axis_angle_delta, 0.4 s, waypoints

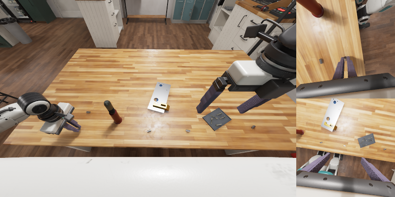R 300 -240 292, 1 0 -100, 0 -100 0, 128. L 319 391 39, 1 5 -100, -100 8 0, 11. Base. Head 0 55. Camera 142 0 577, 57 0 -82, 0 -100 0

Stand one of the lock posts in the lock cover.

right position: 0.0 0.0 0.0; rotation: 0.87 0.47 -0.16 0.3
left position: -0.1 -0.3 -0.2; rotation: 0.82 -0.14 -0.56 17.8; gripper: 0.0
base: 0.0 0.0 0.0
